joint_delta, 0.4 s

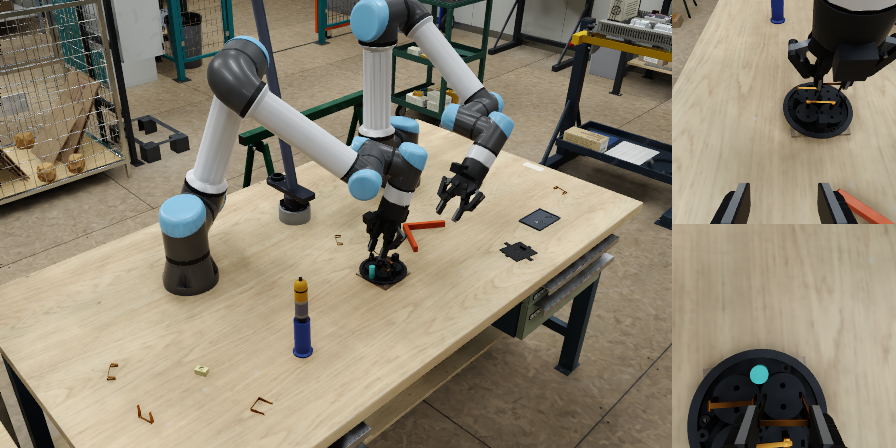R joints 39 20 104 109 98 133, 386 -27 85, -13 -27 -95, -99 7 12, 35. L joints -7 -1 130 122 47 -100, 467 167 157, -1 -69 -72, -100 0 1, 48. Camera 1393 -1133 1067, -62 59 -52, 68 73 0

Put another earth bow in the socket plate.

R500503502505500500491
